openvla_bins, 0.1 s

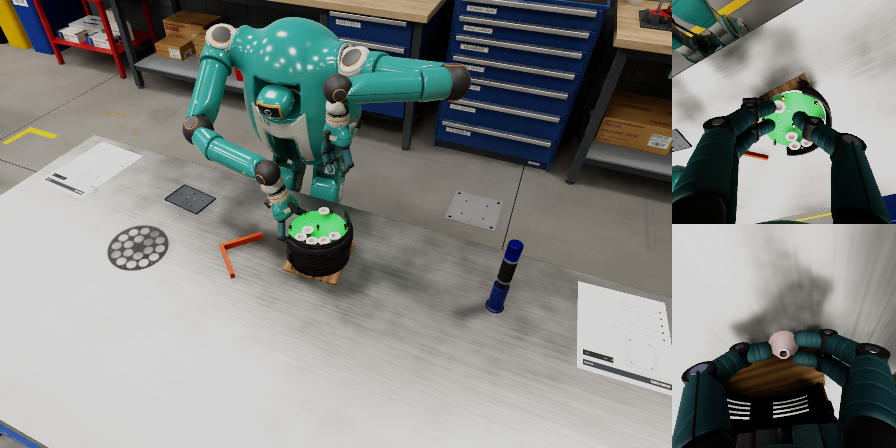R -114 39 1444, 33 78 54, 57 -62 54, 20, tips 0 -20 130, 12 18 131, -12 16 131. L 5 -150 1290, 0 74 67, 62 52 -58, 18, tips 0 18 145, 12 -17 147, -12 -17 147. Base. Camera 1007, -1 -74 -67

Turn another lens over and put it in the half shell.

128 127 128 128 128 128 11 128 128 128 128 128 128 128 128 128 128 128 128 128 128 128 36 128 128 128 128 128 128 128 128 128 128 128 128
